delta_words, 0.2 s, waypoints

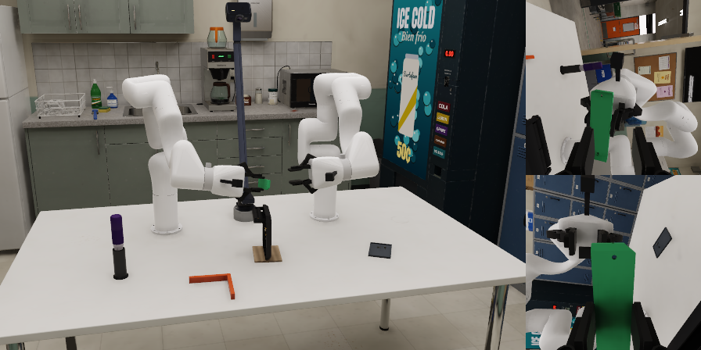R -20 505 1628, 97 14 21, -9 97 -24, 32. L 112 475 1615, -97 6 -23, -9 -99 11, 34. Camera 785, 0 28 96, 100 0 0

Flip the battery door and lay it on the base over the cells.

R left 1 down 7 away 6 cw 1 tipleft 10 close 10 L right 26 down 17 away 8 tipaway 14 ccw 2 tipright 3 close 25
